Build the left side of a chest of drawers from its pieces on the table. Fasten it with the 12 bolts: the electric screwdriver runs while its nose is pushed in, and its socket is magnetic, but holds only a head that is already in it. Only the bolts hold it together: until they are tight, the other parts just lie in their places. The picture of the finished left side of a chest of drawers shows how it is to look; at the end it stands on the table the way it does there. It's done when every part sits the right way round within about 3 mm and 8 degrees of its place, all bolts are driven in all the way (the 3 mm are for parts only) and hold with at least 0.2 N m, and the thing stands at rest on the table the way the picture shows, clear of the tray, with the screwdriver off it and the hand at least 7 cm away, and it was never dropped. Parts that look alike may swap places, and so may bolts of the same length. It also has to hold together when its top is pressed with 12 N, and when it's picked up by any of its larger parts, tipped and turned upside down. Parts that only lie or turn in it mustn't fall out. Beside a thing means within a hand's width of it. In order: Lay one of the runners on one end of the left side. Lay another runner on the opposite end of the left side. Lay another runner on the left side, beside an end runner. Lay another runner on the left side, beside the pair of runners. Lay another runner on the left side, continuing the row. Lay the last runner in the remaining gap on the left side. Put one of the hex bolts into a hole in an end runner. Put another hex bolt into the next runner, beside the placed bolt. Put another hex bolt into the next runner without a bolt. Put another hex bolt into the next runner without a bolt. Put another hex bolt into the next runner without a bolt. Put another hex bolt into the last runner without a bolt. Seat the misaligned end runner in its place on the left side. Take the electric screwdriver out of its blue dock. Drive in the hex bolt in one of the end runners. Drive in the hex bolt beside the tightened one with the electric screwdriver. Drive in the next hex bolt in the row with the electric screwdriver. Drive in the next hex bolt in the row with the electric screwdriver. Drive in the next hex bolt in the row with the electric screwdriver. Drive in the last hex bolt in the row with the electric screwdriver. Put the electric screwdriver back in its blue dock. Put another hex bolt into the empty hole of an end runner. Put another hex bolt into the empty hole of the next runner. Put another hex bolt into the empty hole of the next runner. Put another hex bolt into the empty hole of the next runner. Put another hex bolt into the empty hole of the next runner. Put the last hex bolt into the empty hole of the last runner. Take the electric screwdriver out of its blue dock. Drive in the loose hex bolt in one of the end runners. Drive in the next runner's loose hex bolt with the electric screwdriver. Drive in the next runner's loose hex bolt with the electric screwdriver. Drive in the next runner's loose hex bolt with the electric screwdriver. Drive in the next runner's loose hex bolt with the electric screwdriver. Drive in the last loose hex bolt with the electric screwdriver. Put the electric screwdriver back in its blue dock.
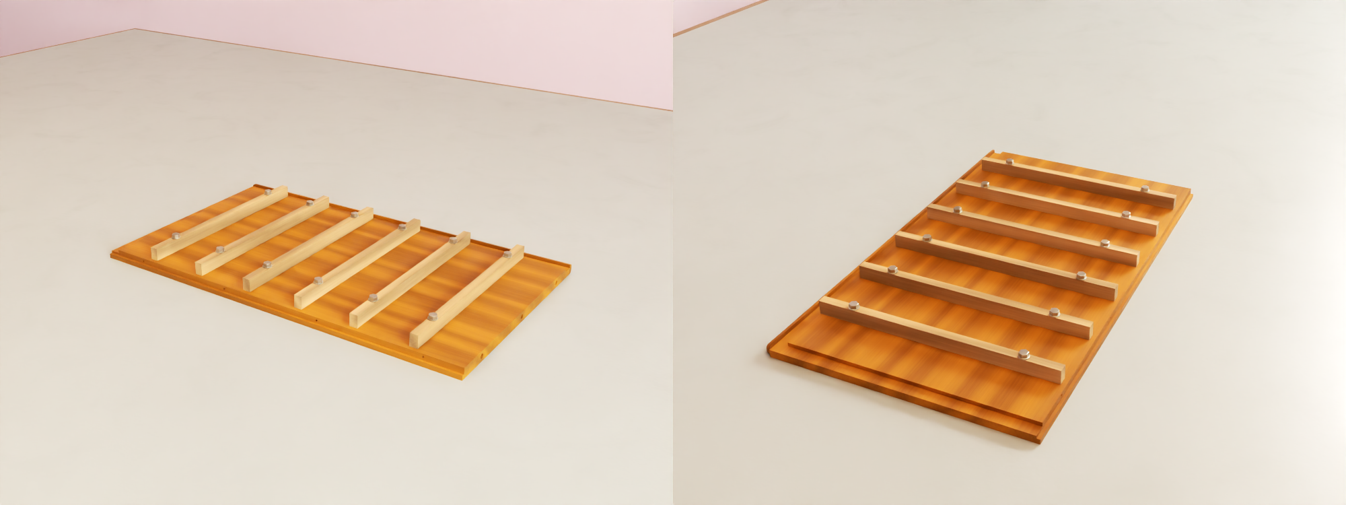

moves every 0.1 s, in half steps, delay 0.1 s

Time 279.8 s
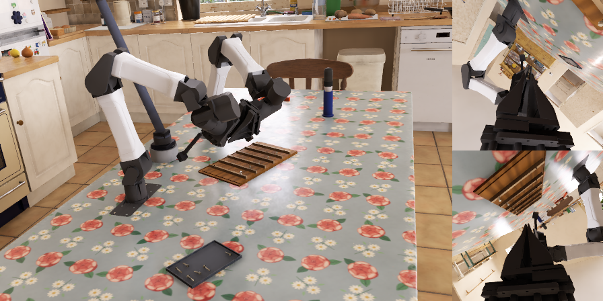C523 R486629568539554575435458564002 L488626569424519437564543436012

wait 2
L501506491
L503506492
L506506493
L509504494
L509504496500500500500
hold
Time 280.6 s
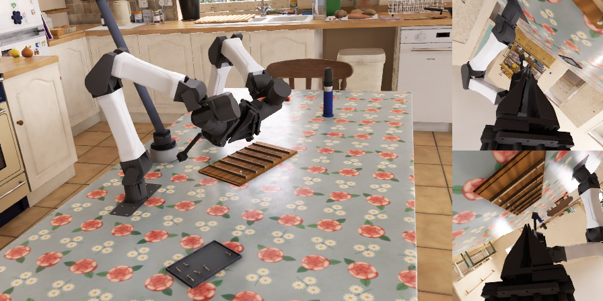C523 R486629568539554575435458564002 L489626568424519438564542436012

hold
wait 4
L506504498501500502497
hold
L507504497501498502497
